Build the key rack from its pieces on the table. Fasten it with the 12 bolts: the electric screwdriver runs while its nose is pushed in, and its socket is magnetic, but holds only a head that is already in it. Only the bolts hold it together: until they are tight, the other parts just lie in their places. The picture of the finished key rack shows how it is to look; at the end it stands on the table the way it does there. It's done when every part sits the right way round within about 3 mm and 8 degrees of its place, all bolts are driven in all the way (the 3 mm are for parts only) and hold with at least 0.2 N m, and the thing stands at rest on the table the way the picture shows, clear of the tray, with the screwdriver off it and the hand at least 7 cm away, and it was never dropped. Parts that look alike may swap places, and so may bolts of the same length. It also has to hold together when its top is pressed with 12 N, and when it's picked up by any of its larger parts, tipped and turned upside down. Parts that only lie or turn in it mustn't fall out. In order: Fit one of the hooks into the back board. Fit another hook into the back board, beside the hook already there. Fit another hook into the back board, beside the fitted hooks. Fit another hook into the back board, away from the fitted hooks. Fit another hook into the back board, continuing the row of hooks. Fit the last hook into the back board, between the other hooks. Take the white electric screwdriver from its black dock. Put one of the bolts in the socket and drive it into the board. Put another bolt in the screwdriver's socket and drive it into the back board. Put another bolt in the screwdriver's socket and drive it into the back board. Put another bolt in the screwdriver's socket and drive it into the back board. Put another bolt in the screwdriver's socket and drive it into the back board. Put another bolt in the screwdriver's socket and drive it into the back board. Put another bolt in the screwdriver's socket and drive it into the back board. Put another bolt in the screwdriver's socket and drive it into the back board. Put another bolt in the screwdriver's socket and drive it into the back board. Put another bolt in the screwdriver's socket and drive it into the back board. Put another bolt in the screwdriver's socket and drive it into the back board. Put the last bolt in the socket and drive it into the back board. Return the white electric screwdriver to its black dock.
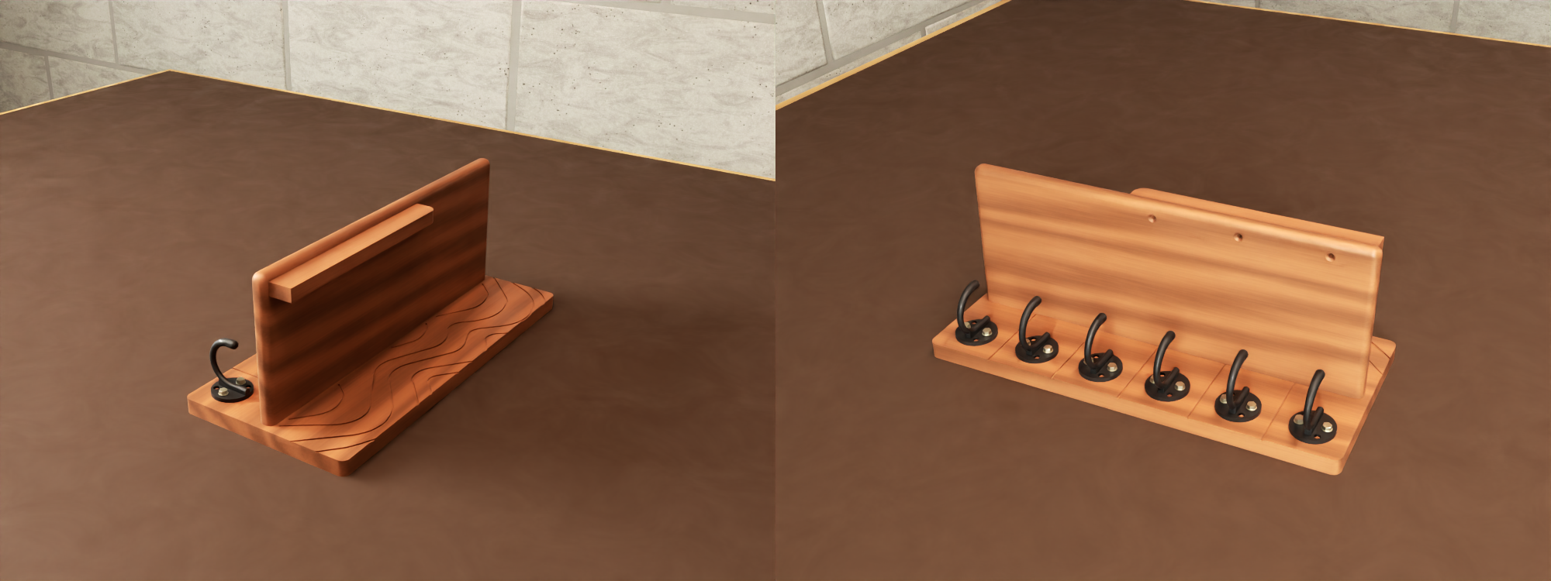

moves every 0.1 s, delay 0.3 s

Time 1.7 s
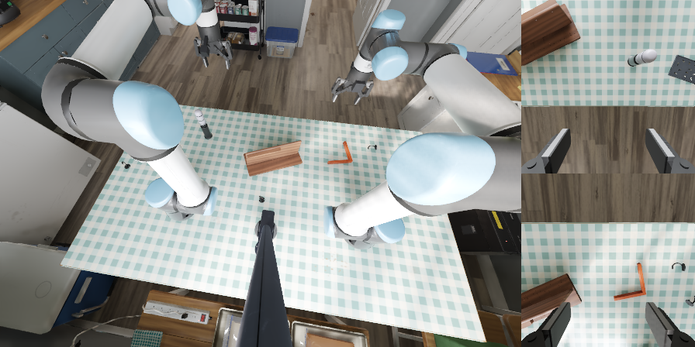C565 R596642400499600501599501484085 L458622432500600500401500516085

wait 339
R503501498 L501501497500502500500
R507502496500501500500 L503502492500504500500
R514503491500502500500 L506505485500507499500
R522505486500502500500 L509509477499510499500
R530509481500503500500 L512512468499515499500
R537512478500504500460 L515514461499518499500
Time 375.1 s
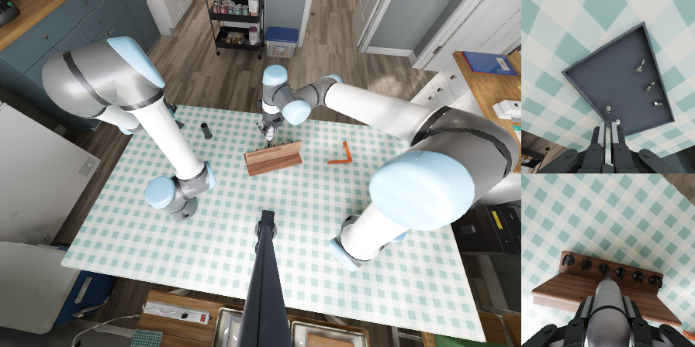C565 R514666378499600502588500547035 L368702438480593531416500445005

hold
hold
hold
hold
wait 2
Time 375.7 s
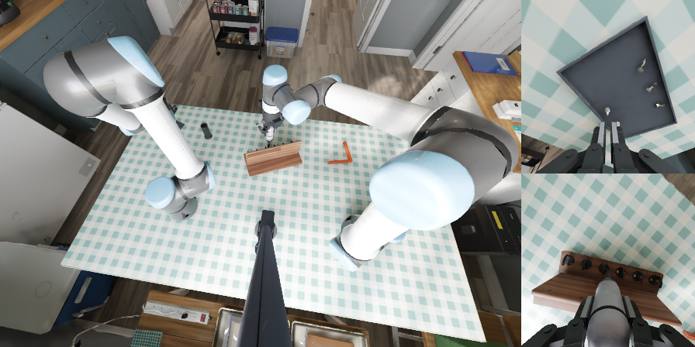C565 R514666378499600502588500547035 L368703438480593531416500445005

hold
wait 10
R500500500 L500501500
R499501500 L501502500500501500500
R499502499 L501503500
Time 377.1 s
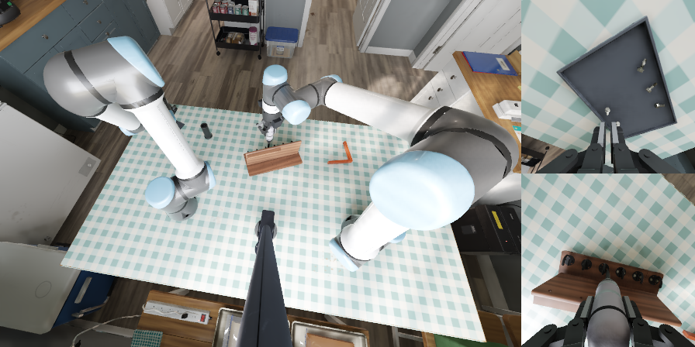C565 R514666378499600502588500547035 L368703438480593531416500445005

R499502499 L500505500
R499502500 L500506500500501500500
R499503500 L500506500
R500503500 L500505500
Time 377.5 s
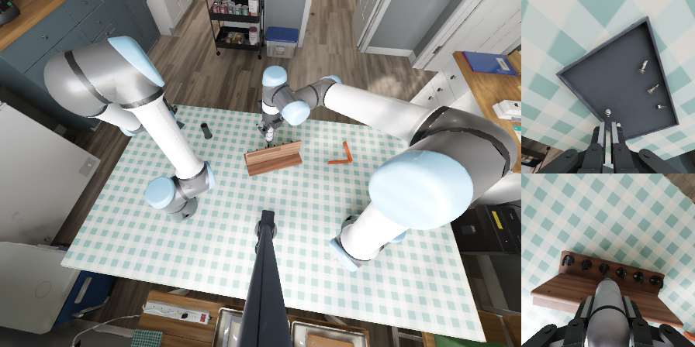C565 R514667378499600502588500547035 L368704438480593531416500446005

R500502500 L500504500
L500503500
hold
hold
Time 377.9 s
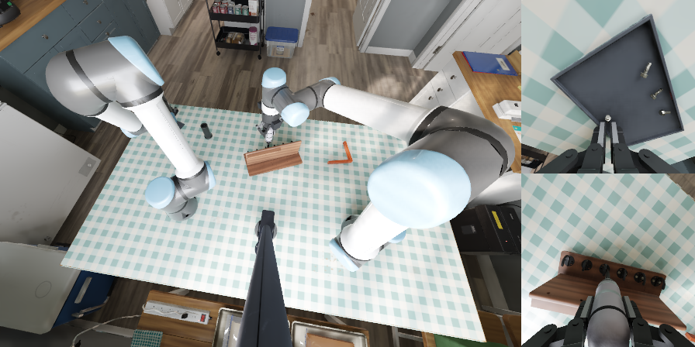C565 R514669378499600502588500547035 L368707438480593531415500447005

R500502500 L500501500500500500495
hold
hold
hold
hold
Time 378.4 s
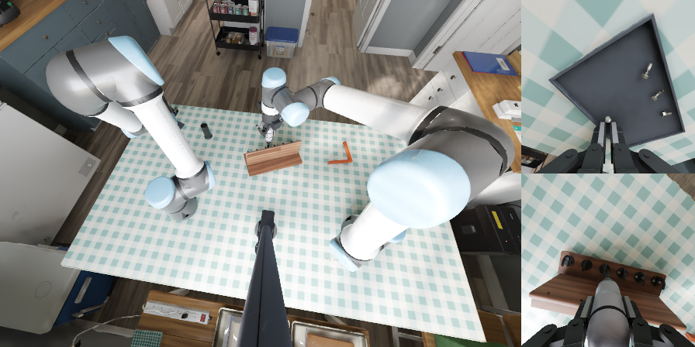C565 R514669378499600502588500547035 L368707438480593532415500447002

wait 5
R500501501
R500500501
R500499502
hold
R499499500
R499499499
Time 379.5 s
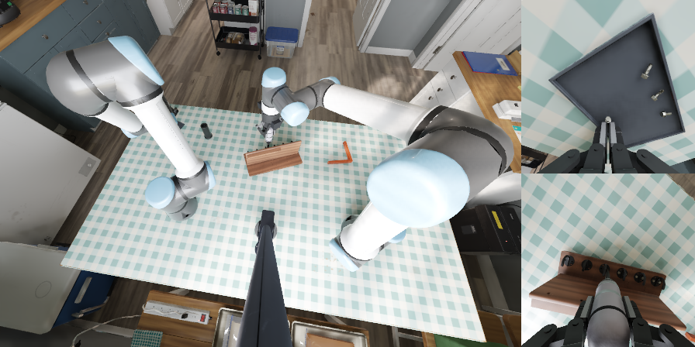C565 R514669378499600501588500547035 L368707438480593532415500447002

R499499498
R500499498
R501499499
R502499500
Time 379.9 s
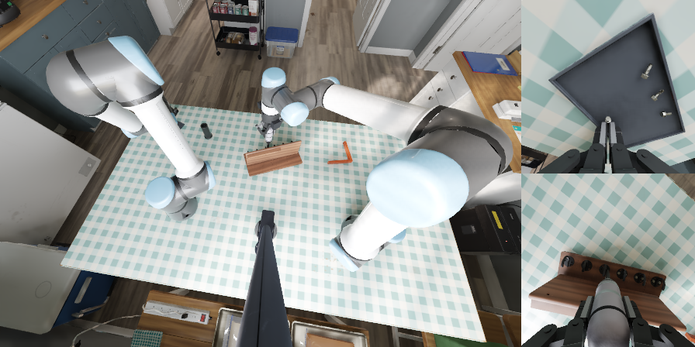C565 R513669378499600502588500547035 L368707438480593531415500447002

R502499500
R501499500
R501500501
R500501501
